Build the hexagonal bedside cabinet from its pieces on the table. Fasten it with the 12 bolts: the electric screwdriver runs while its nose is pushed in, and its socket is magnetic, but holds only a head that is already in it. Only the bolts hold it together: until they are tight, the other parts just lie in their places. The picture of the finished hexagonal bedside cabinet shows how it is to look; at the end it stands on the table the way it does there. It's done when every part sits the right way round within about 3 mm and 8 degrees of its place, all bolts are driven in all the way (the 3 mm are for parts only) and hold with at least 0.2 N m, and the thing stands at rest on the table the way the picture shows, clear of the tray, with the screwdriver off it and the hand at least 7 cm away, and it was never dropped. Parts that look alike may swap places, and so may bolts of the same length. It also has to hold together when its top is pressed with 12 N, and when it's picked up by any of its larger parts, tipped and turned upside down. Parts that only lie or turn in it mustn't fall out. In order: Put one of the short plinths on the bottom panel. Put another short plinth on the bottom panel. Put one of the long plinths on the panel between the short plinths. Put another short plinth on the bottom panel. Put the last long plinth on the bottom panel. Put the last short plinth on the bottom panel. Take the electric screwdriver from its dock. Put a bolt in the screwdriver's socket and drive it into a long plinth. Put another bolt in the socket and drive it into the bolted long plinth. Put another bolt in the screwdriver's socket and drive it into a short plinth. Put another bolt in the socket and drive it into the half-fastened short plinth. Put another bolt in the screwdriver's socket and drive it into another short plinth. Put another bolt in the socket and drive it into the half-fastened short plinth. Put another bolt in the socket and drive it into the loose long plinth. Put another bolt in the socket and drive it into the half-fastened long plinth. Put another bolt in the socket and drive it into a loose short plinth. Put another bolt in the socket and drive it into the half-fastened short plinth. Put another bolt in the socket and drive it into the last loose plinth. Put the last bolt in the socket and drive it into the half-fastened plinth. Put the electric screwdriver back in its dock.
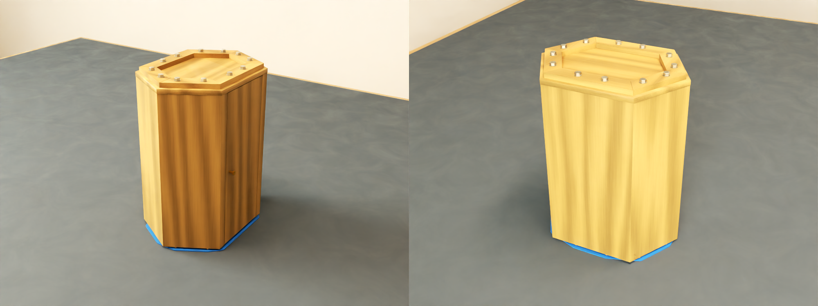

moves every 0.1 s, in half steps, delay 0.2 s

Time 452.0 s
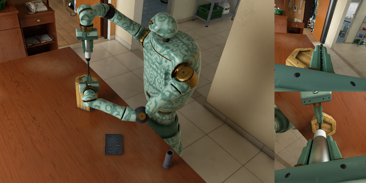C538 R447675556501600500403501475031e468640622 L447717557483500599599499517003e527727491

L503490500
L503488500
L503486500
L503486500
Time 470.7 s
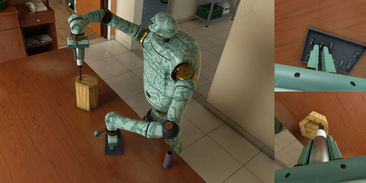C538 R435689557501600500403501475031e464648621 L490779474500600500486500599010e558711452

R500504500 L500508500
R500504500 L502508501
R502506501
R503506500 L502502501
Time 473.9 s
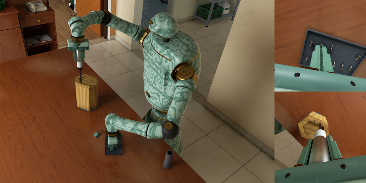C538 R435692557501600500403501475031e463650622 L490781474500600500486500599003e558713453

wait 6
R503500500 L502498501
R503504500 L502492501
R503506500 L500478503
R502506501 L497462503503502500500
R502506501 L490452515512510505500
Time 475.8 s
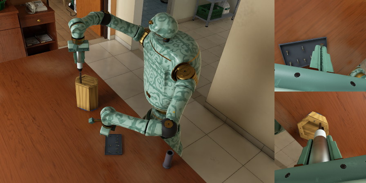C538 R435694557500600500403500475031e463651622 L480761489492592539526464590003e555710453

L461440561542534538500
R501508498 L462440557542532540500
L464440556540530542500
L464438556539526544500
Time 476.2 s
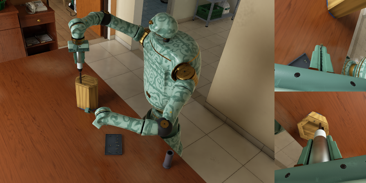C538 R435694557500600500403500475031e462651622 L471749502487573567559452564003e550712457

L462438557539524546500
R502508501 L461440559540520549500e468534544
L459440557538516551500
L461442556538512551500
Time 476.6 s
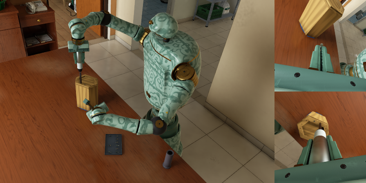C538 R435694557500600501403500475031e463651622 L463736514484545588584460536003e544717462

R501506498 L462444551537510549500
L471454541530506541500
R500506500 L482468527522504529500
L491482514513502516500
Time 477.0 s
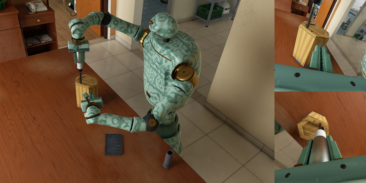C538 R435694557500600501403500475031e462651622 L455724526482513598597487519003e536722473

hold
L499498502502500501500
R500508500
hold
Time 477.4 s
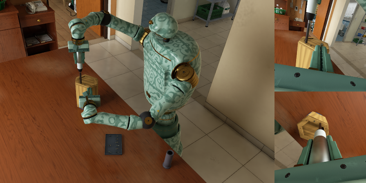C538 R435695557500600500403500475031e462651622 L452720529483500599599499517003e533724478

hold
hold
hold
hold
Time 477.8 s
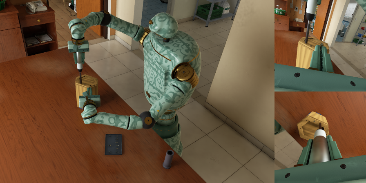C538 R435695557500600500403501475031e462651622 L452720529483500599599499517003e533724478

hold
R500508500
hold
hold
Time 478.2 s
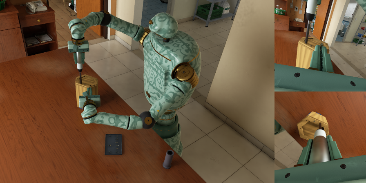C538 R435695557500600500403501475031e462652622 L452720529483500599599499517003e533724478

hold
hold
R502508501
hold
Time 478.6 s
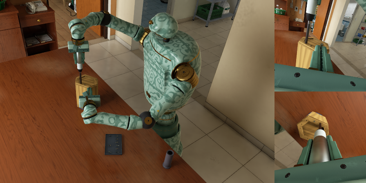C538 R435695557500600500403501475031e462652622 L452720529483500599599499517003e533724478

hold
hold
R503508500
hold
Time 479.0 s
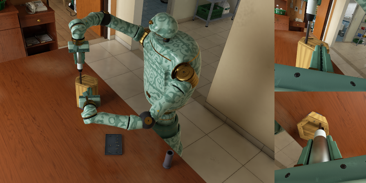C538 R435695557500600500403500475031e462652623 L452720529483500599599499517003e533724478

hold
hold
hold
hold
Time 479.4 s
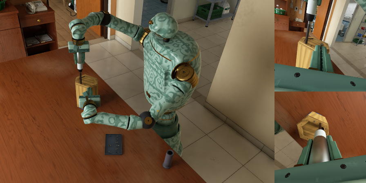C538 R435695557500600500403500475030e462652623 L452720529483500599599499517003e533724478

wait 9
R502504501
R502496501
R502482501
R503466500
R506444500 L503498503
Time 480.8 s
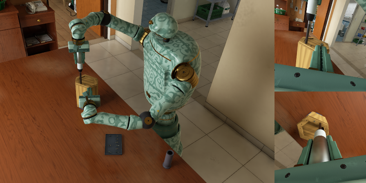C538 R435695557500600500403500475030e462651623 L452720529483500599599499517003e533724478

R506432500 L505498510
R510430501 L502500520
R521440500 L494502535
R535454498e512480502 L493502546
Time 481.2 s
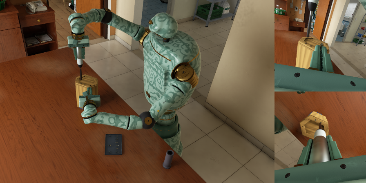C538 R435685557501600500403501475030e465646621 L452720530483500599599499517003e533724478

R547470497 L492502553
R548482496 L489502556
R538490495 L489502556
R523494498 L490500555
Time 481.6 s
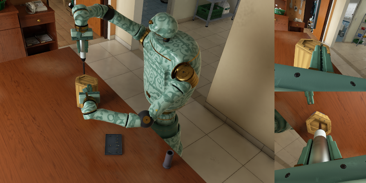C538 R442675556500600500403500475030e468641621 L450720539484500599599499516003e532725482

R511496499 L492500553
R504498501 L495500546
L497500531
L499500517
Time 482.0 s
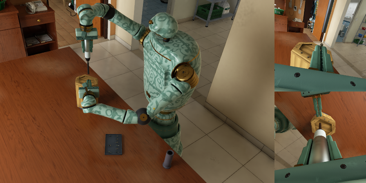C538 R447674556501600500403501475030e468640621 L448720550484500599599499516003e529727488

hold
hold
hold
hold
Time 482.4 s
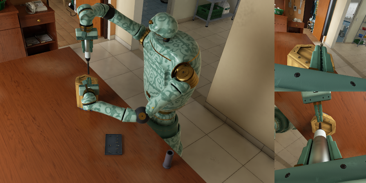C538 R447674556501600500403501475030e468640622 L447721555484500599599499516003e528727490

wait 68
L502498501
L502490504
L501482508
L501480508
L500482506
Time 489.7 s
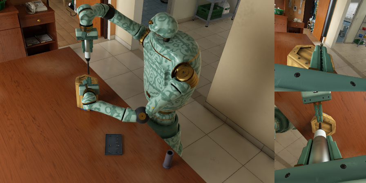C538 R447675556501600500403501475030e468640621 L447720555483500599599499517003e528727490

L503486503
L502488501
L502490501
L502490501
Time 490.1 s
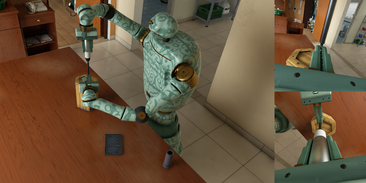C538 R447675556501600500403501475030e468640622 L447716556484500599599499516003e527726490

L503488500
L503486500
L502484501502500501509
L502486501
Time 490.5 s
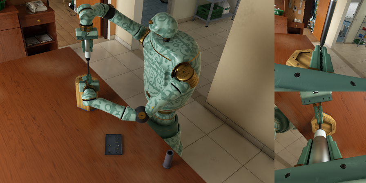C538 R447674556501600500403501475030e468640621 L447715556483500599599499517003e527726490

L503488500
hold
L502494501
L500500503
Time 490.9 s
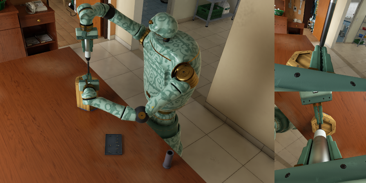C538 R447674556501600500403501475030e469640621 L448714556483501599599499517003e527725489

L500504503
L502504501
L503502500500500500500
hold
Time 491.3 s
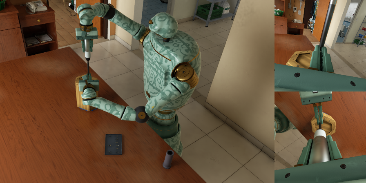C538 R447674556501600501403501475030e469640621 L447714556483500599599499517003e527725489

L502498501
hold
L502498501
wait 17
L502498501500500500514
L502498501500500500511
hold
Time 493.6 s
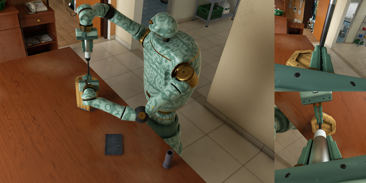C538 R447674556501600500403501475030e468640621 L447715556483500599599499517003e527725489

hold
L502500494
L505500481
L508500462
L515500439e517502470
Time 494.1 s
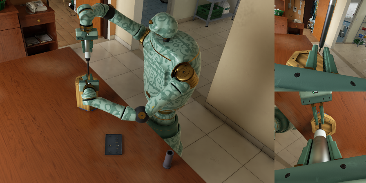C538 R447675556501600500403501475030e468640622 L447714556484500599599499516014e527725489

R504498501 L522506422495498493497
R509502502 L532520419486498480509
R517508504 L539532426476496467497
R528518510 L546544437468492457497
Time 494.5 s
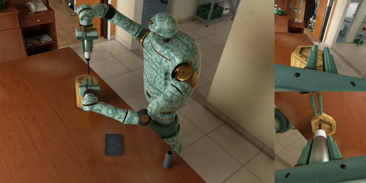C538 R447675556501600500403501475030e468640622 L450715544482502598598497518011e531726483

R534526513 L551550443463490451500
R531528510 L551556449462488449500
R522528505 L552558447460484451509
R512526502 L552556442461480454500
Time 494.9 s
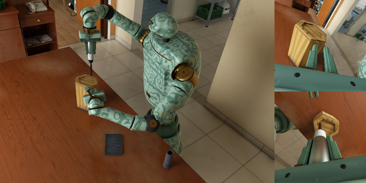C538 R452679557500600500403500475030e466643626 L459724530481528594593474526013e540721469

R504520501 L550552438461476454497
R502510501 L550550435459474455500e531470466
L550548435460472458500
L549548436460468461500
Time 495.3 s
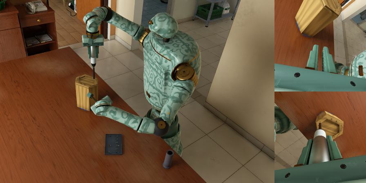C538 R455685558501600500403501475030e464646627 L470736518484559579574454549008e548715459

L549548436459464465500
L551548436457462467500
L553546435458460470500
L554546436457458474500
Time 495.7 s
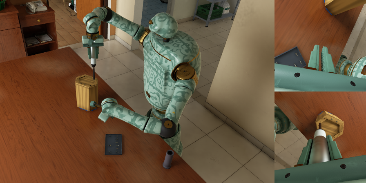C538 R455685558501600500403501475030e464647628 L480747504488583555545455577008e555709453

L553546437457458477500
L549546439459458481500
L544548445462462486500
L535550462469472490500
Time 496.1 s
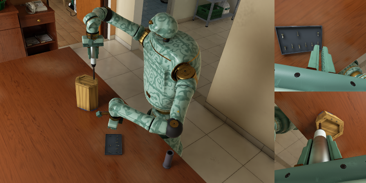C538 R455685558501600500403501475030e464647628 L491757490494597524511476597008e561705449

L526550475479482490500
L513550488490490494500
L504546495
L502536501
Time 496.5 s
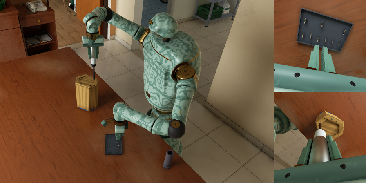C538 R455685558501600500403501475030e464647628 L499768481500600502488498599008e564706448

L502520501
L502508501
hold
hold
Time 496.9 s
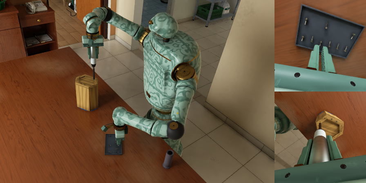C538 R455685558501600500403501475030e464647628 L499775480501600500486500599008e563709450

hold
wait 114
R503504500 L502506501
R503512500 L503514500
R501516498 L503518500
